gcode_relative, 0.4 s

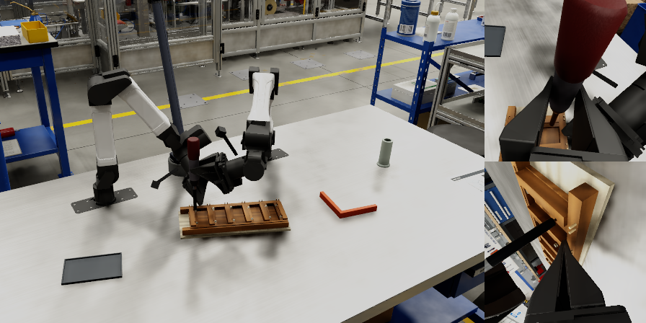R 269 -71 40, 80 16 -58, -59 4 -81, 0. L 289 -94 176, -49 -79 -36, -85 53 -1, 29. Camera 1417 -640 873, -75 47 -48, 52 85 2

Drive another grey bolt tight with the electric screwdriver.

T1 G91 G1 X0.0 Y0.0 Z0.0 A0.0 B0.0 C0.0 S0.5
T2 G91 G1 X-0.7 Y-2.2 Z0.1 A0.9 B-0.3 C0.4 S19.0
